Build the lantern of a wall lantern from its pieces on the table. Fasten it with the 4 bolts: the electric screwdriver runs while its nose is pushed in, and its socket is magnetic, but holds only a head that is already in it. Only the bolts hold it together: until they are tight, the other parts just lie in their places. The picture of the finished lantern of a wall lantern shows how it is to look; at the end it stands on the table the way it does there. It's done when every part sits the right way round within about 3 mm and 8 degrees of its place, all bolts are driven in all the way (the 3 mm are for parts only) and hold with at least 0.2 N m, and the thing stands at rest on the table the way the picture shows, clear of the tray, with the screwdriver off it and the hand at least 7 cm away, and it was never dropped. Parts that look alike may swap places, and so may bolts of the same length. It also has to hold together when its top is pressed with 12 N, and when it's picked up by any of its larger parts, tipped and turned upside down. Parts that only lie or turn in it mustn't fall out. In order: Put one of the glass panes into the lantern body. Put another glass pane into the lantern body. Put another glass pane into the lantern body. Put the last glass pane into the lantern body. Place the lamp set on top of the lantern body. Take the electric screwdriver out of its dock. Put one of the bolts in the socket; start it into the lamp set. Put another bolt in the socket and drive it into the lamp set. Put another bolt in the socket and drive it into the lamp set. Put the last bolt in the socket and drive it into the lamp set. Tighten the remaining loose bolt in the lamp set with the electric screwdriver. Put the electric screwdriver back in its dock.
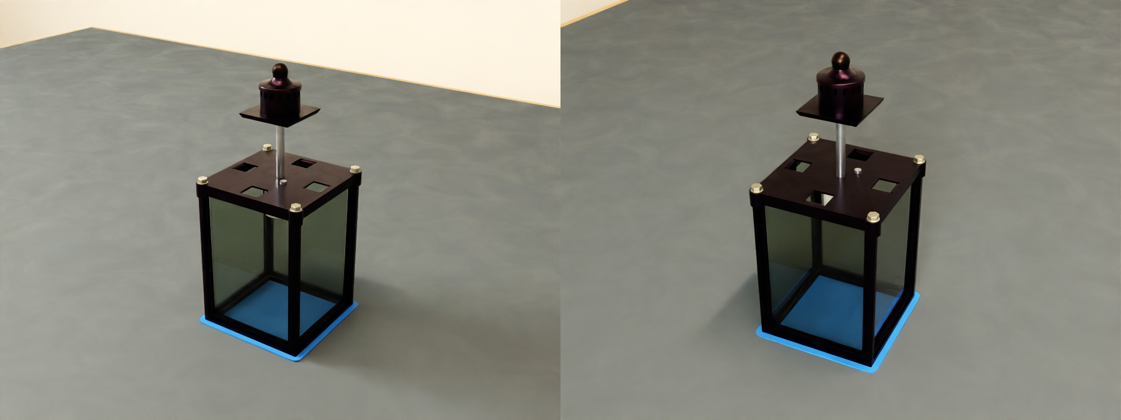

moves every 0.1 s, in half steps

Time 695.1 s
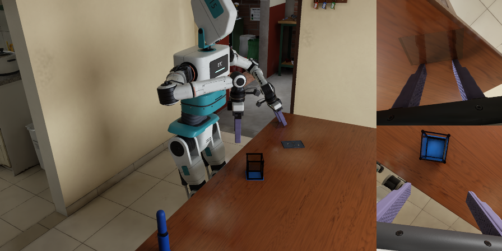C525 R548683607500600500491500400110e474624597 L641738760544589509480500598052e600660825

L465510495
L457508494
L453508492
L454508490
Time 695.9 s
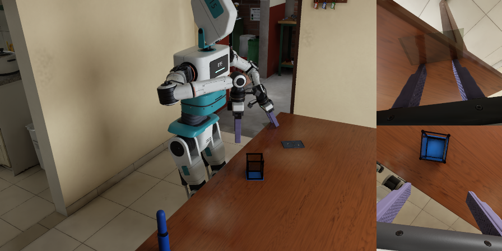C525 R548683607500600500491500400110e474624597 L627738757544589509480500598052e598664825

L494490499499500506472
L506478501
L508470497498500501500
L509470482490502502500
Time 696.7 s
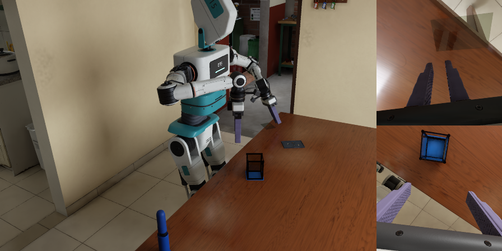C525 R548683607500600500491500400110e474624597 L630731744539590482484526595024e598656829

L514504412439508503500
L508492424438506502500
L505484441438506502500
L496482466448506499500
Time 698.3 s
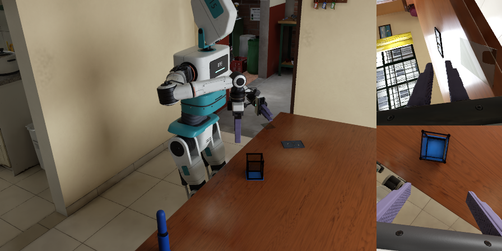C525 R548683607500600500491500400110e474624597 L618725751528519406500598520024e548664843

L466536577476512500500e491538477
L470536565478512500500
L474534554484510501500
L483528541487506502500
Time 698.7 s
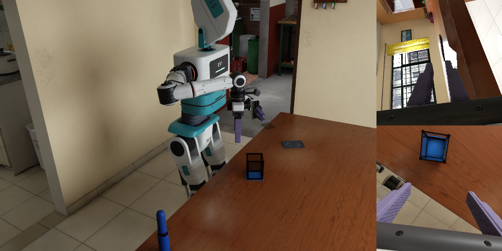C525 R548683607500600500491500400110e474623597 L611732767521504402501600504024e548672839

L489522527490506502500
L495514513
hold
hold
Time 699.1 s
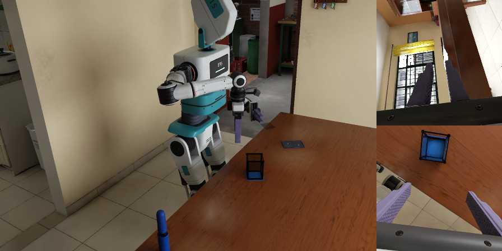C525 R548683607500600500491500400110e474623597 L609735771518500402500600500024e551675836

hold
hold
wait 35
L499502498
L500510490500498500500
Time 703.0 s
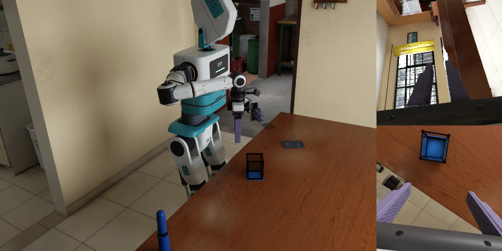C525 R548683607500600500491500400110e474623597 L609736771518500402500600500024e551675836

L502516482
L502516479500498500500
L501514480
L502510482
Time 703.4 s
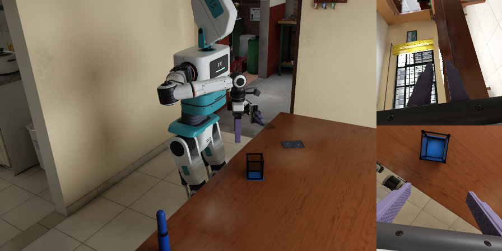C525 R548683607500600500491500400110e474623597 L609739767520500402500600500024e551678834

L504504485
L504500485
L504500485
L503500491
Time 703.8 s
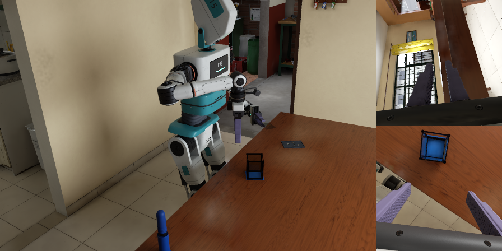C525 R548683607500600500491500400110e474623597 L610739763520500402500600500024e551679833

hold
L500500500
L500500500500500500476
hold
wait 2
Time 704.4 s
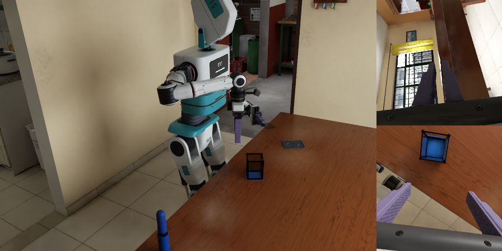C525 R548683607500600500491500400110e474623597 L610739763520500402500600500003e551680833

hold
hold
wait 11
L500496500
L498490501
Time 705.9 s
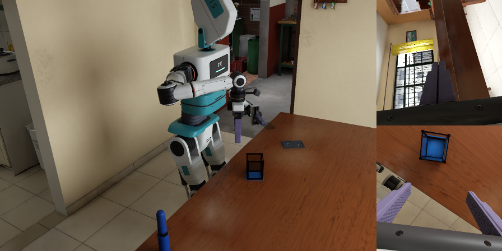C525 R548683607500600500491500400110e474623597 L610739763520500402500600500000e551679833

L498484501
L500480503
L501478504
L500476503
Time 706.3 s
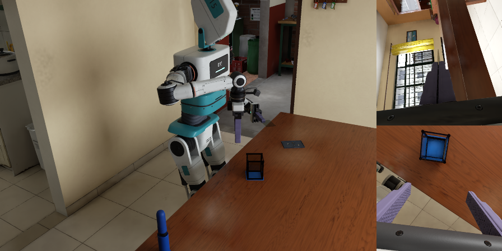C525 R548683607500600500491500400110e474623597 L610734763520500402500600500000e550676836

L498482501
hold
hold
hold
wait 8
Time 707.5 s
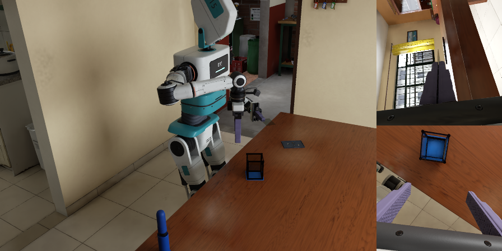C525 R548683607500600500491500400110e474623597 L610733763520500402500600500000e549674837

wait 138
L504496495499498498500
L515486482500498497500
L524476468502496496500e496498501
L532468455504494495500
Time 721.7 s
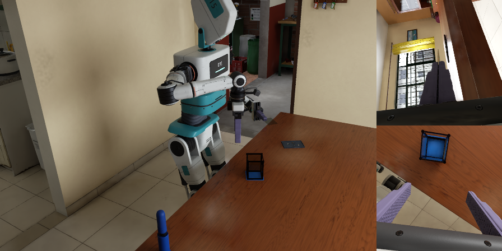C525 R548683607500600500491500400110e474623597 L613730760521500402502600500000e549674837

L540462445504494495500
L549456437504494495500
L552452432504492492500
L551450433504492492500
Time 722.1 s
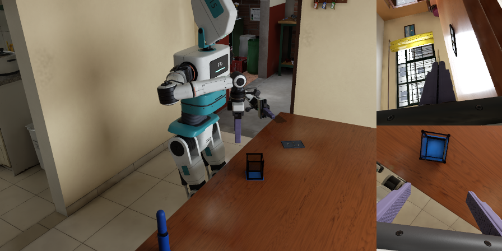C525 R548683607500600500491500400110e474623597 L623721746526502404506600504000e551674837

L550450431504492492500e520508493
L546450429506492491500
L545448428507492493500
L548446425507494493500
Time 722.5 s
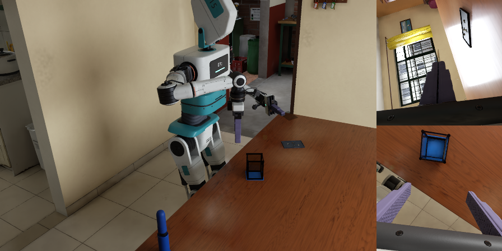C525 R548683607500600500491500400110e474623597 L634709730532504405512599509000e558675836

L548448425509496491500
L546448426510496490500
L542448424510496490500
L538450422512496489500
